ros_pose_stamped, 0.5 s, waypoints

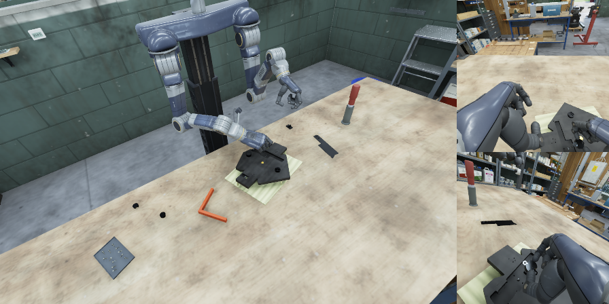R 446 27 121, -7 41 -91, 82 55 19, 9, tips 18 30 106, 18 63 109, 6 45 64, -10 42 57, -22 41 52. L 448 153 276, 21 -46 -86, -90 -44 1, 19, tips 17 -23 106, 17 -71 108, 6 -44 74, -10 -40 66, -22 -39 60. Base. Camera 1070 -433 829, -67 30 -68, 50 86 -12
right_pose: {position: {x: 0.4462, y: 0.0270, z: 0.1208}, orientation: {x: -0.444, y: -0.870, z: -0.173, w: 0.127}}
right_gripper: {position: 0.0092}
right_thumb: {thumb_x: 0.0177, thumb_y: 0.0297, thumb_z: 0.1064}
right_index: {index_x: 0.0177, index_y: 0.0630, index_z: 0.1086}
right_middle: {middle_x: 0.0062, middle_y: 0.0446, middle_z: 0.0644}
right_ring: {ring_x: -0.0100, ring_y: 0.0421, ring_z: 0.0573}
right_little: {little_x: -0.0216, little_y: 0.0410, little_z: 0.0521}
left_pose: {position: {x: 0.4480, y: 0.1533, z: 0.2760}, orientation: {x: 0.819, y: -0.509, z: 0.221, w: 0.146}}
left_gripper: {position: 0.0192}
left_thumb: {thumb_x: 0.0167, thumb_y: -0.0231, thumb_z: 0.1061}
left_index: {index_x: 0.0171, index_y: -0.0710, index_z: 0.1080}
left_middle: {middle_x: 0.0063, middle_y: -0.0435, middle_z: 0.0743}
left_ring: {ring_x: -0.0099, ring_y: -0.0405, ring_z: 0.0658}
left_little: {little_x: -0.0216, little_y: -0.0387, little_z: 0.0596}
base: {forward: 0.0000, left: 0.0000, turn_left: 0.000}

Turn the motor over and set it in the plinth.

right_pose: {position: {x: 0.4425, y: 0.0448, z: 0.0754}, orientation: {x: -0.456, y: -0.889, z: 0.029, w: 0.021}}
right_gripper: {position: 0.0000}
right_thumb: {thumb_x: 0.0176, thumb_y: 0.0321, thumb_z: 0.1048}
right_index: {index_x: 0.0187, index_y: 0.0583, index_z: 0.1066}
right_ring: {ring_x: -0.0100, ring_y: 0.0422, ring_z: 0.0570}
right_little: {little_x: -0.0213, little_y: 0.0410, little_z: 0.0520}
left_pose: {position: {x: 0.4420, y: 0.2265, z: 0.2785}, orientation: {x: 0.833, y: -0.530, z: 0.142, w: -0.069}}
left_gripper: {position: 0.0194}
left_index: {index_x: 0.0169, index_y: -0.0714, index_z: 0.1080}
left_middle: {middle_x: 0.0063, middle_y: -0.0436, middle_z: 0.0736}
left_ring: {ring_x: -0.0100, ring_y: -0.0408, ring_z: 0.0655}
left_little: {little_x: -0.0214, little_y: -0.0386, little_z: 0.0597}
